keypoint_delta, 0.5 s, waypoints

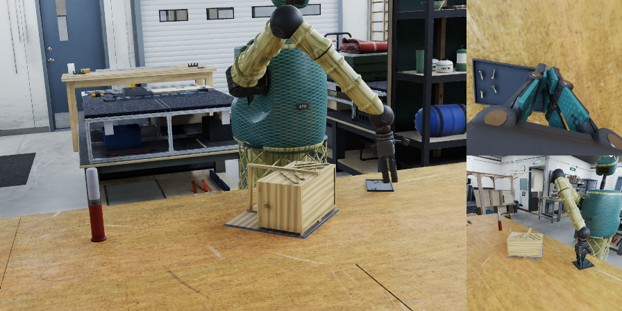R 552 574 2016, 15 99 0, -30 5 -95, 6. Base. Camera 626, -1 22 97, 100 5 0

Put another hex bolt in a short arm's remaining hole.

R449467458537489503521497525 B500500500
